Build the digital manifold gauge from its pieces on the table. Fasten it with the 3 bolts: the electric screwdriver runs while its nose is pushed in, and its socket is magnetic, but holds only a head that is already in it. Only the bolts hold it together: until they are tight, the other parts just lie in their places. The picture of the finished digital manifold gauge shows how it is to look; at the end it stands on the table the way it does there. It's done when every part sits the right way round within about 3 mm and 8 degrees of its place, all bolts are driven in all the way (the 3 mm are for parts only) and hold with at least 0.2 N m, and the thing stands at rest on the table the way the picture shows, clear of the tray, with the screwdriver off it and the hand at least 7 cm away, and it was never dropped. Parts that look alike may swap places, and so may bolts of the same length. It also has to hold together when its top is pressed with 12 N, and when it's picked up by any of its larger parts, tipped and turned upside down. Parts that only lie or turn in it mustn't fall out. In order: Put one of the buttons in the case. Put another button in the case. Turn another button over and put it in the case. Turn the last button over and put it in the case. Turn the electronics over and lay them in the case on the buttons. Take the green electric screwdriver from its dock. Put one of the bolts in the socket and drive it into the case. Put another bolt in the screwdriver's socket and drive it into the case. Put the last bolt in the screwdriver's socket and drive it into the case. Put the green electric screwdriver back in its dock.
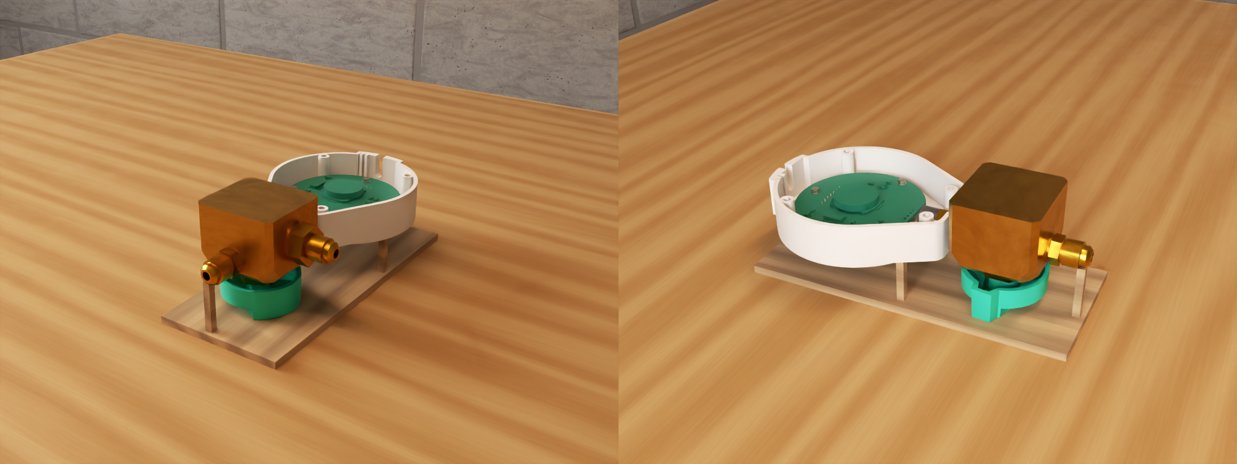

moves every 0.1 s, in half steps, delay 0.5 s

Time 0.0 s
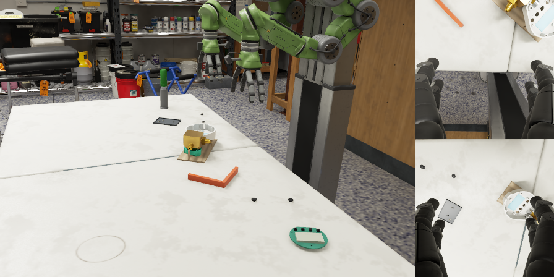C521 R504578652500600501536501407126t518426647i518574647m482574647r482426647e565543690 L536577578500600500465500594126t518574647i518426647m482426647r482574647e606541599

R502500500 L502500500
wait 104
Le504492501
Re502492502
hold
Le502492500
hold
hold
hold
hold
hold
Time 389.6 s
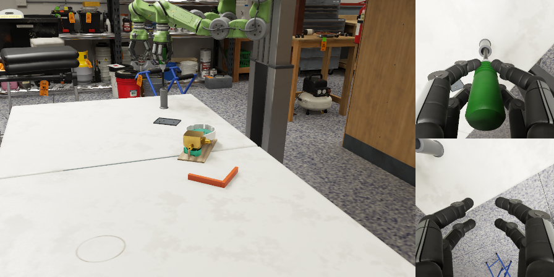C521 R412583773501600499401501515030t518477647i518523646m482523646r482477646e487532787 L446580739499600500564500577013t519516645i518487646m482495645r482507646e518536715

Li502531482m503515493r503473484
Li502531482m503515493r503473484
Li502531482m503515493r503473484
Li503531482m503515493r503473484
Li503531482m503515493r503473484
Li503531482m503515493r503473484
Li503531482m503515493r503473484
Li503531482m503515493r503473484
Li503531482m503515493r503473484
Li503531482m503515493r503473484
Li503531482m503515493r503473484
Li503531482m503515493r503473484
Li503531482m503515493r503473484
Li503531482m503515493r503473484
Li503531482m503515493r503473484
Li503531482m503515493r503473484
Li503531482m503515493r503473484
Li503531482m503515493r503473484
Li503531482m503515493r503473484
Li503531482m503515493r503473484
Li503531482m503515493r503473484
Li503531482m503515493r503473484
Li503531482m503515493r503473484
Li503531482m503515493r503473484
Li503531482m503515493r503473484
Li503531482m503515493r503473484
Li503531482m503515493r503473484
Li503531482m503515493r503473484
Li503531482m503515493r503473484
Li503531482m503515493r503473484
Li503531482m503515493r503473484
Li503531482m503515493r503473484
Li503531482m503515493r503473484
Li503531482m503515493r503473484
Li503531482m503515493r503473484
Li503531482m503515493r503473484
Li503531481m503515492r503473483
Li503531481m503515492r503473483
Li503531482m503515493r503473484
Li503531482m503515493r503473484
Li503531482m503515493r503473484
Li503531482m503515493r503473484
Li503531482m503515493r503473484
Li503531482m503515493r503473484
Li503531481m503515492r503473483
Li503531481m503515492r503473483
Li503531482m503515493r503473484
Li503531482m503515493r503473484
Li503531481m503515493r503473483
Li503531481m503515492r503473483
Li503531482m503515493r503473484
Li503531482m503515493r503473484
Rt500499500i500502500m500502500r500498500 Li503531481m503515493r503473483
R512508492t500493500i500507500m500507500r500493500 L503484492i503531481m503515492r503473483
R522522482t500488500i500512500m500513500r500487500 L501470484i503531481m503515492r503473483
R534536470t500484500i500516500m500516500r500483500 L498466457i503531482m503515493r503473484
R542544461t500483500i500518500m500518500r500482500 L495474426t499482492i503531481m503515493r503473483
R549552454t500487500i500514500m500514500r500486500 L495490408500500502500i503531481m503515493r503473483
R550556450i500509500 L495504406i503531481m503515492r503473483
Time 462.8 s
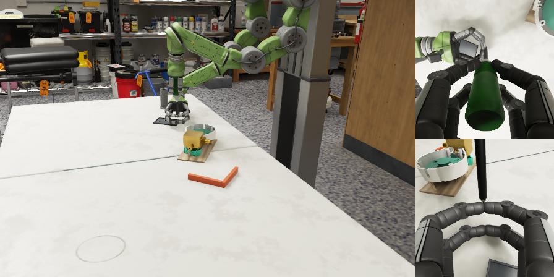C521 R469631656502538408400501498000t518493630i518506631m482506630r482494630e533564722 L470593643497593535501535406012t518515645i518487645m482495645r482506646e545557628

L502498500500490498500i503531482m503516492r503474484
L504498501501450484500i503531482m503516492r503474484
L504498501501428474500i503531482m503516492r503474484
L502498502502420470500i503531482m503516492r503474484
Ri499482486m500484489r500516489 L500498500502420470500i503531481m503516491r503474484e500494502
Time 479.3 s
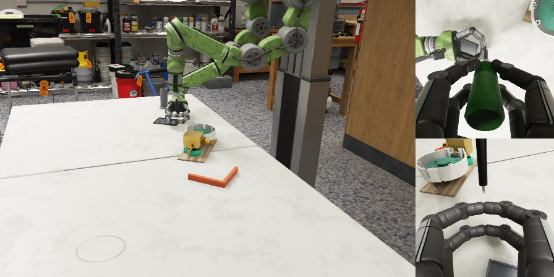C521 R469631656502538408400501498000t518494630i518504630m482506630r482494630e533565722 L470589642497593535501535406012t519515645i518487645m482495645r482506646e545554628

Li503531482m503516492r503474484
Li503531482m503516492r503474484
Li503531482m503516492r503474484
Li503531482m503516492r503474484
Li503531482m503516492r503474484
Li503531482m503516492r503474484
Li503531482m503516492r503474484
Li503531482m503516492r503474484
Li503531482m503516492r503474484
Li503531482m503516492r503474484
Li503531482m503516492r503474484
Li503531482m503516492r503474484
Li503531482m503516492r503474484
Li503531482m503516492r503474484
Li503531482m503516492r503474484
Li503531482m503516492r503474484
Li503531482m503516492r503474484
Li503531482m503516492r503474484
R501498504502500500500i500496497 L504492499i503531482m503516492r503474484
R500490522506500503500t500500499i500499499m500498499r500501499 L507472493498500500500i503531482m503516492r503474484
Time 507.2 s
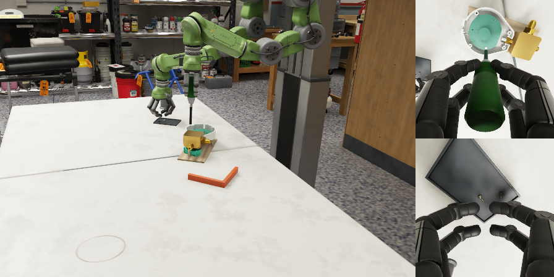C521 R449636687496600507416501445011t518486630i518514631m482514630r482486630e521555712 L486587614497600502501502400012t519515644i518487645m482495645r482506646e560548627

Li504529484m504516492
Li504529484m504516492
Li504529484m504516493
Li504529484m504516493
Li504529484m504516492
Li504529484m504516492
Li504529484m504516492
Li504529484m504516492r500470478
Li504529484m504516492
Li504529484m504516492
Li504528484m504516492
Li504528485m504516493
Li504528485m504516493r500469478
Li504528484m504516492
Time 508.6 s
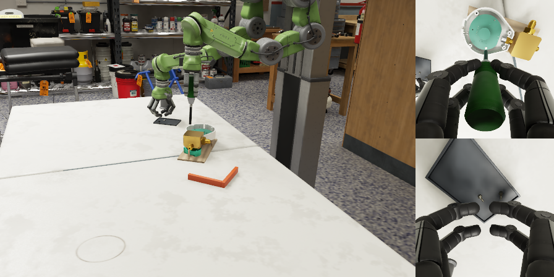C521 R449636687496600507416501445011t518486630i518514631m482514630r482486630e521555712 L486587614497600502501502400012t519515645i518487645m482495645r482506646e560548627

Li504528484m504516492
Li504528484m504516492r500469477
Li504528484m504516492
Lt498486494i506527486m500522486r502470479
Li506527486r502470478
Lt498485493i506528484m500522486r500474484
Li506528484
Li506528484
Li506528485
Li505528485m501522487
Li505528485m501522486
Li505528485m501522486
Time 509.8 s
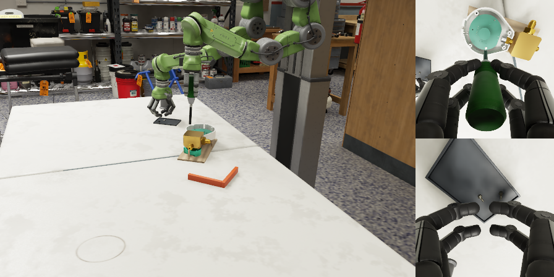C521 R449636687496600507416501445011t518486630i518514631m482514630r482486630e521555712 L486587614497600502501502400012t519515645i518487645m482495644r482506646e560548627

Li505528485m501522486
Li505528485m501522486
Li505528485m501522486
Li506528485m501522486
Li506528485m501523486
Li506528485m501523486
Li506528485m501523485
Li506528485m501523485
Li506528485m501523485
Li506527485m501523485
Lt498485494i506527486m501523485
Li506527486m501523485
Li506528486m500522487
Li506528485
Lt498485493i506527485
Li506527485
Li506527485
Li506527485
Li506527485
Li506527485
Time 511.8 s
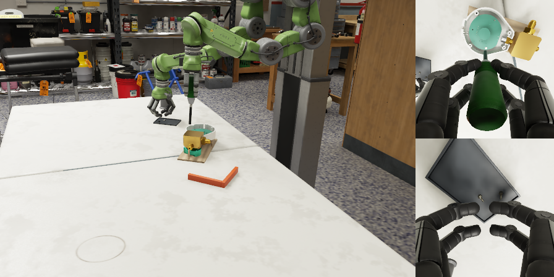C521 R449636687496600507416501445011t518486630i518514631m482514630r482486630e521555712 L486587614497600502501502400012t519515645i518488646m482496644r482506646e560548627

Li506527485
Li506527485
Li506527485
Li506527485
Li506527485
Li506527485
Li506527485
Li506527485
Li506527485
Li506527485
Li506527485
Li506527485
Li506527485
Li507527485
Li507527485
Li507527485
Li507527485
Li507527485
Li507527485
Li507527486
Li507527486
R502500500502498500500 Li507527486
R502506502502488500500 Li507527485
R502514502500476500500 Li507527485
R504518503500468500500 Li507527486
R504518503500468502500 Li507527486
R502516502500480502500 Li507527486
R502512500 Li507527486
R502510500500498500500 Li507527486
R502508500 Li507527486
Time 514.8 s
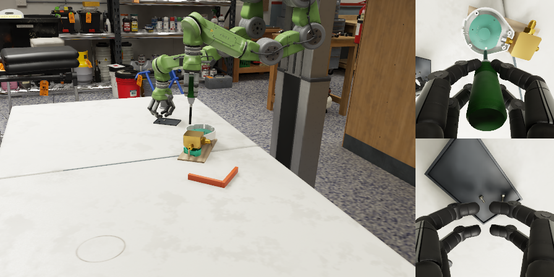C521 R449638687496600508422501438011t518486630i518514631m482514630r482486630e521556712 L486587614497600502501502400012t519515645i518487646m482496644r482506646e560548627

R502506500 Li507527486
Rt500499501 Li507527486
Rm500501502r500499502 Li507527486
Ri500501501 Li507527486
Li507527486
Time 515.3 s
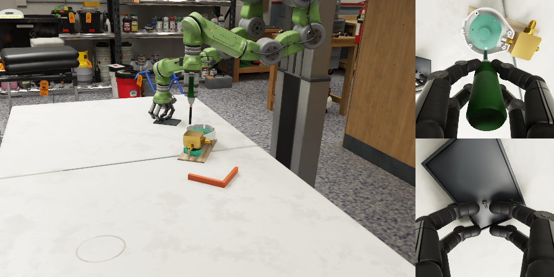C521 R449642687494600507432501427011t518486630i518514630m482514630r482486630e521558712 L487587614497600502501502400012t519515645i518487646m482496644r482506646e560548627

Rt500504500i500496500m500497501r500503501 Li507527486
Rm500496501r500504501 Li507527486
Rt500505500i500495500r500504500 Li507527486
Rt500504501i500495501m500496501r500504501 Li507527486
Rm500496501r500504501 Li507527486
Rt500503500i500496500m500496501r500504500 Li507527486
Rt500499500i500499500m500500501r500501500 Li507527486
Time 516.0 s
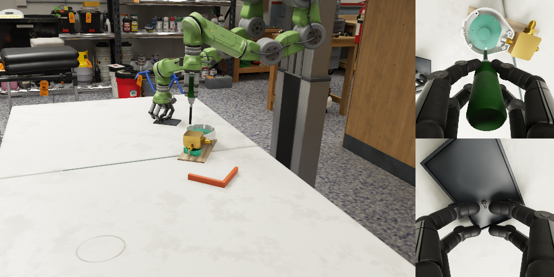C521 R449642687494600507432501426008t518488630i518512630m482512630r482487630e521558712 L487587614497600502501502400012t519515645i518487646m482496644r482506646e560548627

Rt500501498i500496497m500497498r500504497 Li507527486
Rt500502498i500494497m500496498r500505497 Li507527486
Rm500496498 Li507527486
Rt500504498m500495498r500505497 Li507527486
Ri500494497r500506497 Li507527486
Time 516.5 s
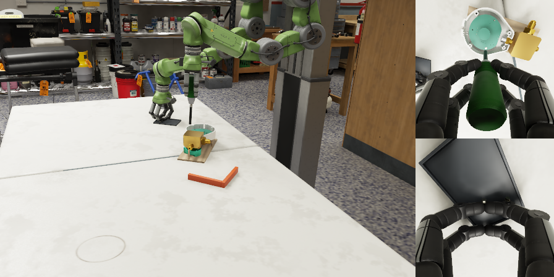C521 R449642687494600506432501426000t518493630i518507631m482506630r482493631e521558712 L487587614497600502501502400012t519515645i518487646m482496644r482506646e560548627

Rt500505498i500493496m500494497 Li507527486
Ri500492496m500493497r500507496 Li507527486
Rt500506497i500491495m500492496r500508495 Li507527486
R504502503t500505497m500493496 Li507527486
R504496503i500492496m500494497r500507496 Li507527486
R504488501t500504498m500495497r500506497 Li507527486
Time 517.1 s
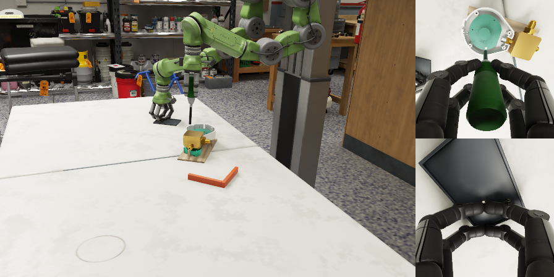C521 R449642687494600506432501426000t518493630i518506630m482506629r482494630e521558712 L487587614497600502501502400012t519515645i518487646m482496644r482506646e560548627

R502480500i500493497 Li507527486
R504482501 Li507527486
Ri500494496m500496498r500505497 Li507527486
Li507527486
Li507527486
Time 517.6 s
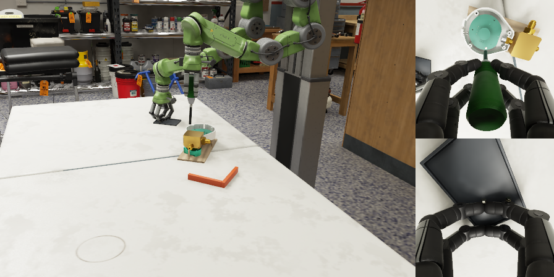C521 R449642687495600506432501426000t518493630i518506630m482505629r482494630e521558712 L486587614497600502501502400012t519515645i518487646m482496644r482506646e560548627

Li507527486
Rt500503498 Li507527486
Li507527486
Li507527486
Li507527486
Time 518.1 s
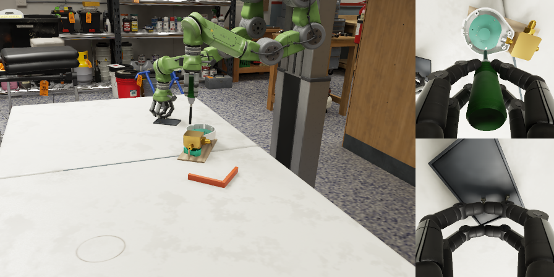C521 R449639687494600507432501426000t518493630i518506631m482505629r482494630e522557712 L487587614497600502501502400012t519515645i518487646m482496644r482506646e560548627

Li507527486
Li507527486
Li507527486
Li507527486
Li507527486
Li507527486
Li507527486
Li507527486
Li507527486
Li507527486
Li507527486
Li507527486
Li507527486
Li507527486
Li507527486
Li507527486
Li507527486
Li507527486
Li507527486
Li507527486
Li507527486
Lt498484493i507527486
Li508527486
Li508527486
Li508527486
Li508527486
Li508527486
Li508527486
Li508527486
Li508527486
Li508527486
Li508527486
Li508527486
Li508527486
Li508527486
Li508527486
Li508527486
Li508527486
Li508527486
Li508527486
Li508527486
Li508527486
Li508527486
Li508527486
Li508527486
Li508527486
Li508527486
Li508526486
Li508526486
Li508526486
Li508526486
Li508526486
Li508526486
Li508526486
R502494500498502500500 L500494502i508526486
R507482495488508500500 L496482511504500501500i508526486
R512470490478514498500 L488472522510500500500i508526486
R519472487468518496500 L472478542518500499500i508526486
R521478486462522495500 L458492561524500500500i508526486
R523486486461524493500 L450506572529500499500i508526486
R521490484461522491500 L450516574529500499500i508526487
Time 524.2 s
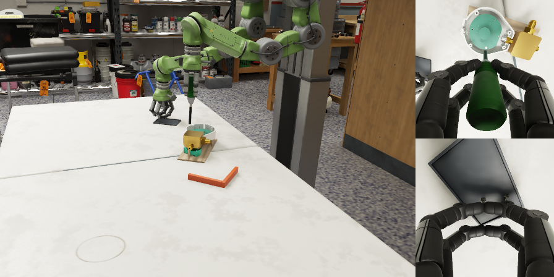C521 R449638687495600505431500427000t518493630i518506631m482505629r482494630e522557713 L486587614497600502501502400012t519515645i518487646m482496644r482506646e560548627

R522494482461522491500 L455518569524500500500i508526487
R522496482461522489500 L460516562518500501500i508526487
R526498480462520487500 L469508549514500503500i508526486
R526498480462520485500 L477504536510500502500i508526486
R526500478462520483500 L489500518i508526486
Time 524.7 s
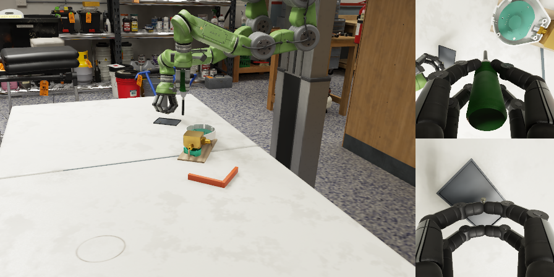C521 R453632682496598479420484442000t518493630i518506630m482505629r482494630e529557718 L478584627499598519501519402012t519515645i518487646m482496644r482506646e553543627

R524500478462518483500 Li508526487
R525502476463516481500 Li508526487
R525502474461516481500 Li508526487
R524502472461514479500 Li508526487
R524502470464514477500 Li508526487
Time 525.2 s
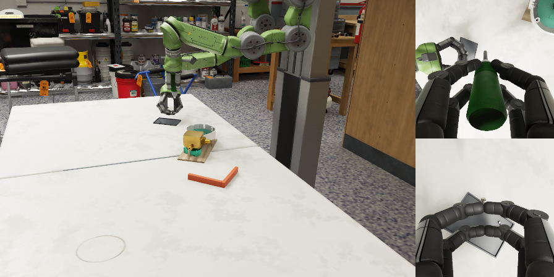C521 R459631675498583444408477469000t518493630i518506630m482505629r482494630e535558722 L468589642500594535501535406012t519515645i518487646m482496644r482506646e544543628

R523500464464512477500 Li508526487
R522500457465510479500 Li508526487
R519498455475506483500 Li508526487
R514496456486504489500 Li508526487
R509496473492502497500 Li508526487
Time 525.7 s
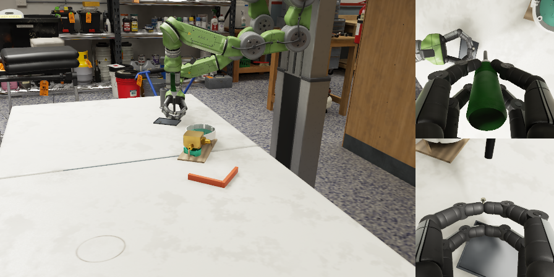C521 R465631667501559419401487490000t518493630i518506630m482505629r482494630e535561723 L467589642499594535501535406012t519515645i518487646m482496644r482506646e544543628

Li508526487
R502498500 Li508526487
Li508526487
Li508526487
Li508526487
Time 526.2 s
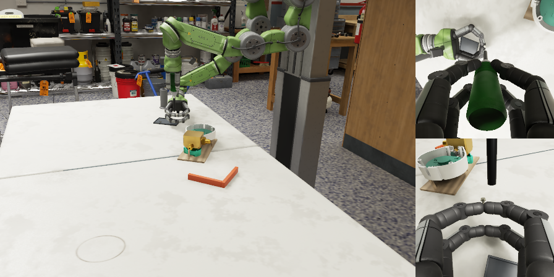C521 R469631656502539408400501498000t518493630i518505630m482505629r482494630e533563722 L467589643499594535501535406012t519515645i518487646m482496644r482506646e544543628

Li508526487
Li508526487
Li508526487
Li508526487
Li509526487
Li509526487
Li509526487
Li509526487
Li509526487
Li509526487
Li509526487
Li509526487
Li509526487
Li509526487
Li509526487
Li509526487
Li509526487
Li509526487
Li509526487
Li509526487
Li509526487
Li509526487
Li509526487
Li509526487
Li509526487
Li509526487
Li509526487
Li509526487
Li509526487
Li509526487
Li509526487
Li509526487
Li509526487
Li509526487
Li509526487
Li509526487
Li509526487
Li509526487
Li509526487
Li509526487
Li509526487
Li509526487
Li509526487
Li509526487
Rt500505497i500492494m500493496r500507495 L504498501t498484492i509526487
Rt500509495i500486490m500488492r500513492 L510502502i510526487
Rt500511493i500483487m500485489r500516489 L514504501i510526487
Rm500485490 L516506501i510526487
Ri500482487 L514506501i510526487
Ri500483487r500515490 L510506502i510526487
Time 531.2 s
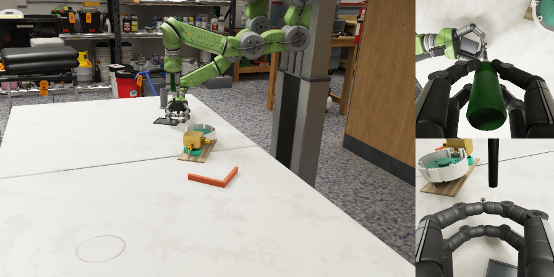C521 R469631656502539408400500498000t518493630i518505630m482505629r482494630e533564722 L467589642499594535501535406012t519515645i518487646m482496644r482506646e544543628

R502498500t500508496i500486491m500489494r500512493 L506504501i510526487
Rt500505498i500490494m500493497r500508496 L504502501i510526487
Rt500502499i500494496m500496499r500504498 L502500500i510526487
Rm500497499r500504498 Li510526487
Rt501503498m500496498r500505497 Li510526487
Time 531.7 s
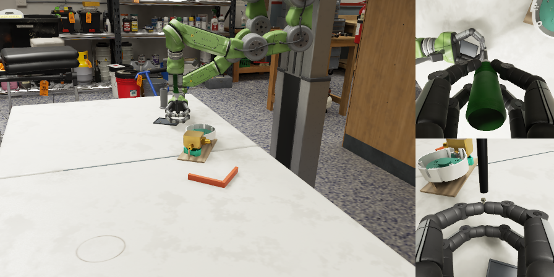C521 R469631656502539408400500498000t518494630i518506630m482505629r482494629e533564722 L470591643499594535501535406012t519515645i518487646m482496644r482506646e547544628

Ri499493495m500495497 Li510526487
Rt500504497i499492494m500494496r500507496 Li510526487
Rt500505497i499491494m500493496 Li510526487
Rm500492496r500508495 Li510526487
Rt500506496i500490493m500491495r500509494 Li510526487
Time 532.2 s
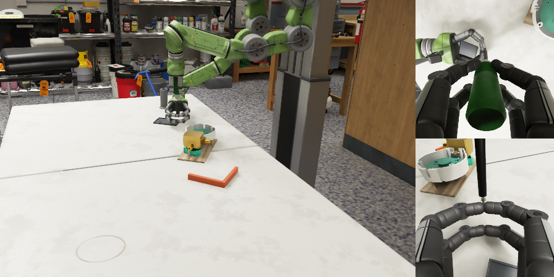C521 R469631656502539408400500498000t518493631i518506631m482505630r482494630e533564722 L470592643499594535501535406012t519515645i518487646m482496644r482506646e547545629

Ri500489492r500510494 Li510526487
Rt500507496i500488492m500490494 Li510526487
Rt500507495i500487491r500511493 Li510526487
Rt500508495m500489493r500512492 Li510526487
Ri500486490m500488493r500513492 Li510526487
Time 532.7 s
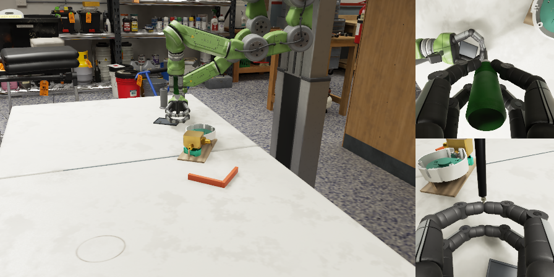C521 R469631656502539408400500498000t519493630i518506631m482505629r482494630e533564722 L470592643499594535501535406012t519515645i518487646m482496644r482506646e547545629

Rt500509494i500485489m500487492r500513491 Li510526487
Rr500514491 Li510526487
Rt500510493i500484488m500486491r500515490 Li510526487
Ri500483487m500485490 Li510526487
Rt500511493i500482487r500516489 Li510526487
Li510526487
Li510526487
Ri500482486 Li510526487
Li510526487
Li510526487
Li510526487
Li510526487
Li510526487
Li510526487
Li510526487
Li510526487
Li510526487
Li510526487
Li510526487
Li510526487
Li510526487
Li510526487
Li510526487
Ri501482486 Li510526487
Ri501482486 Li510526487
Ri501482486 Lt498484493i510526487
Ri501482486 Li511526487
Ri501482486 Li511526487
Ri501482486 Li511526487
Ri501482486 L502500502i511526487
Ri501482486 L501502504i511526487
Ri501482486 L502502502i511526487
Ri501482486 Li511526487
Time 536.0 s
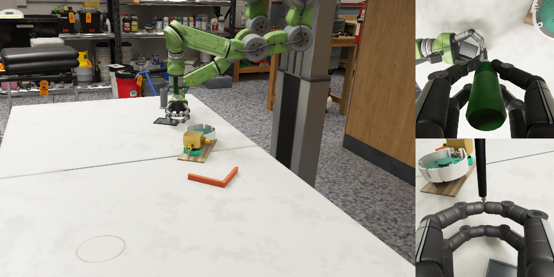C521 R469631656502539408400500498000t519494630i518506631m482505629r482494630e533564722 L470592643499594535501535406012t519515645i518487646m482496644r482506646e547545629

Ri501482486 L502498500i511526487
Ri501482486 Li511526487
Ri501482486 Li511526487
Ri501482486 Li511526487
Ri501482486 Li511526487
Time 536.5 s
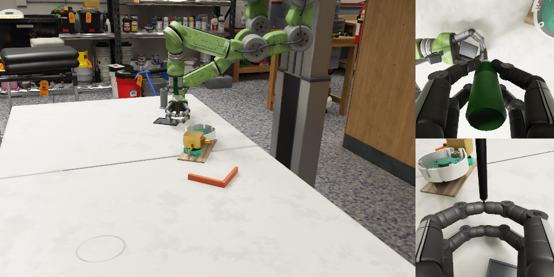C521 R469631656502539408400500498000t519494630i518506631m482505629r482494630e533564722 L470592643499594535501535406012t519515645i518487646m482496644r482506646e547545629

Ri501482486 Li511526487
Ri501482486 Li511526487
Ri501482486 Li511526487
Ri501482486 Li511526487
Ri501482486 Li511526487
Ri501482486 Li511526487
Ri501482486 Li511526487
Ri501482486 Li511526487
Ri501482486 L504498501500502502500i511526487
Ri502482486 L504498501500526510500i511526487e498514500
Ri502482486e498502500 L504500501500558520500i511526487
Ri502482486 L502500500499576528500i511526487
Ri502482486 L502498500498578530500i511526487
Ri502482486 L502500500500552520500i511526487
Ri502482486 L502500500i511526487
Ri502482486 L502500502499478492500i511526487
Ri502482486 L502500502500442478500i511526487
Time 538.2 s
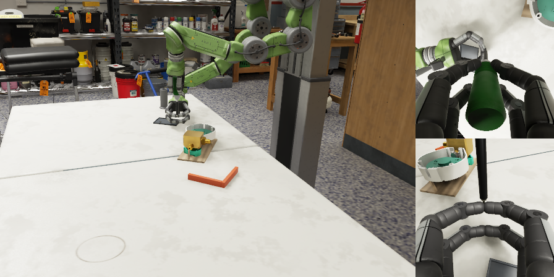C521 R470631656502539408400500498000t519494630i518506631m482505629r482494630e533564722 L470593643499594535479534408012t519515645i518487646m482496644r482506646e547548629

Ri502482486 L502500502501424472500i511526487
Ri502482486 L502500500501420472500i511526487
Ri502482486 L502502500501420472500i511526487
Ri502482486 L502502500501420472500i511526487
Ri502482486 L502500500501420472500i511526487
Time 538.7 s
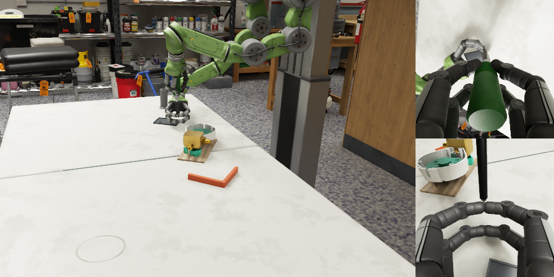C521 R469631656502539408400500498000t519494630i518506631m482505629r482494630e533564722 L470593643499594535448530420012t519515645i518487646m482496644r482506646e546549629

Ri502482486 L502498500501422472500i511526487
Ri502482486 L502498500502446480500i511526487
Ri502482486 Li511526486
Ri502482486 L504500501501522508500i511526486
Ri502482486 L504500501500558522500i511526486e498522500
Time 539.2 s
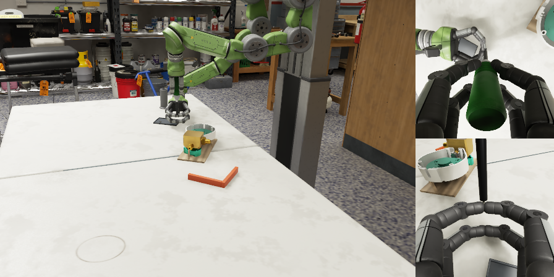C521 R469631656502539408400500498000t519494631i518506631m482505629r482494630e533564722 L470593644499594535514534407012t519515645i518488646m482496644r482506646e547545629

Ri502482486e498500500 L504498501499576528500i511526486
Ri502482486 L504498501499578528500i511526487
Ri502482486 L502496502500554520500i511526486
Ri502482486 L504502503501522508500i511526486
Ri502482486 Li512526486
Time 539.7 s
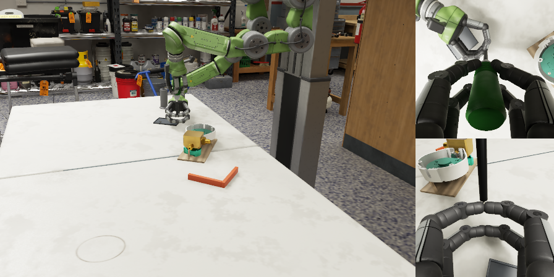C521 R469631656502539408400500498000t519494631i518506631m482505629r482494630e533564722 L470593644499594534553530421012t519515645i518487646m482496644r482506646e547543629

Ri502482486 L504498501500500500500i512526487
Ri502482486 L502498500i512526487
Ri502482486 L502496500i512526486
Ri502482486 L502494498i512526486
Ri503482486 L503490496i512526486
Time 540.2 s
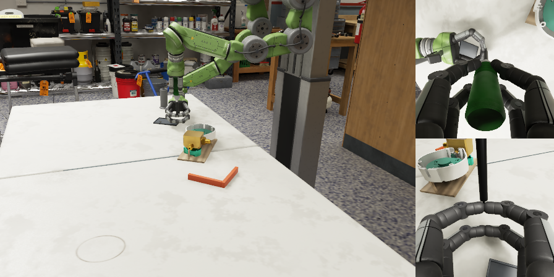C521 R469631656502539408400500498000t519493631i518506631m482505629r482494630e533564722 L470593644499594535501535406012t519515645i518487646m482496644r482506646e547547629

Ri503482486 L503486496i512526486
Ri503482486 L503480496i512526486
R504500501i503482486 L503480494i512526486
Ri503482486 L501482494i512526486
Ri503482486 L501484494i512526486
R502500500i503482486 L501488496i512526486
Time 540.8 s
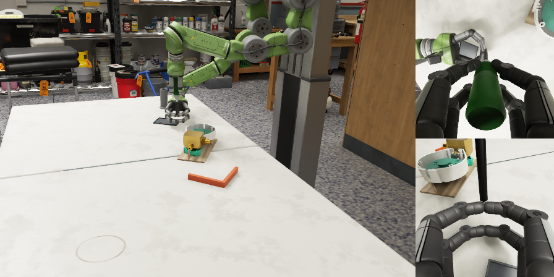C521 R469630656502538408400500498000t519493631i518506631m482505629r482494630e533564722 L470593644499594535501535406012t519515645i518487646m482496644r482506646e547546629

Ri503482486 Li512526486
Ri503482486 L502496498i512526486
Ri503482486 Li512526486
Ri503482486 Li512526486
Ri503482486 Li512526487
